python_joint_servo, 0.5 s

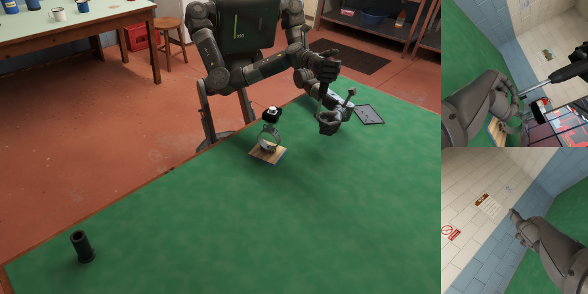R joints 62 -1 -55 87 -32 -59 150, 643 113 369, 69 71 9, 70 -70 12, 0, tips 65 95 80, 22 47 75, 5 43 73, -11 42 72, -29 50 75. L joints 36 5 -3 63 106 -58 7, 609 60 149, -10 -97 24, -99 11 2, 0, tips 18 -40 106, 19 -53 108, 7 -44 68, -10 -41 61, -21 -40 55. Torso joints 246. Base. Camera 1429 -578 835, -73 24 -64, 31 95 0
right.servo_j([1.082, -0.017, -0.958, 1.525, -0.566, -1.027, 2.619])
right.gripper.move(0.000)
right.move_thumb(0.065, 0.095, 0.080)
right.move_index(0.022, 0.047, 0.075)
right.move_middle(0.005, 0.043, 0.073)
right.move_ring(-0.011, 0.042, 0.072)
right.move_little(-0.029, 0.050, 0.075)
left.servo_j([0.622, 0.091, -0.046, 1.099, 1.842, -1.013, 0.125])
left.gripper.move(0.000)
left.move_thumb(0.018, -0.040, 0.106)
left.move_index(0.019, -0.053, 0.108)
left.move_middle(0.007, -0.044, 0.068)
left.move_ring(-0.010, -0.041, 0.061)
left.move_little(-0.021, -0.040, 0.055)
torso.move(0.246)
base.move(0.000, 0.000, 0.000)

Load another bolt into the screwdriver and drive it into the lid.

right.servo_j([1.082, -0.018, -0.958, 1.523, -0.563, -1.028, 2.613])
right.move_thumb(0.064, 0.096, 0.080)
right.move_index(0.022, 0.047, 0.073)
right.move_middle(0.005, 0.044, 0.069)
right.move_ring(-0.011, 0.042, 0.069)
right.move_little(-0.030, 0.049, 0.075)
left.move_thumb(0.019, -0.043, 0.105)
left.move_index(0.019, -0.051, 0.108)
left.move_little(-0.021, -0.040, 0.054)
